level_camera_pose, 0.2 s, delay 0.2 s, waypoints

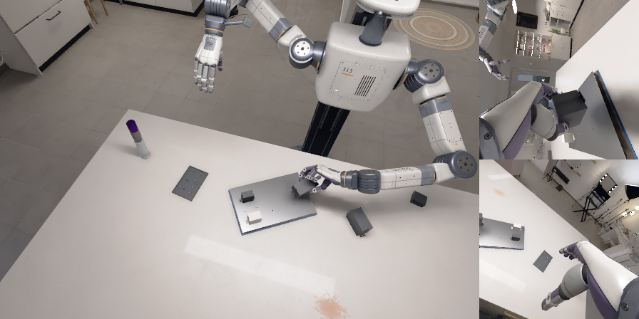R -73 615 757, 0 100 0, -29 0 -96, 96, tips 15 -12 123, 21 106 124, 4 106 125, -13 107 122, -28 104 102. L 277 910 505, -68 71 -21, 49 22 -84, 39, tips 15 -19 124, 23 -73 125, 6 -73 125, -10 -43 56, -22 -42 51. Base. Camera 1784, 2 83 56, 100 -2 0
R482654439500600500471500404096t500500500i500500500m500500500r500500500l500500500 L569728376432571479549522416039t500500500i500500500m500500500r500500500l500500500 B500500500

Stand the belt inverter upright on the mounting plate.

L557728378426563477538511408025t503466489i498518496m499519494l501501501
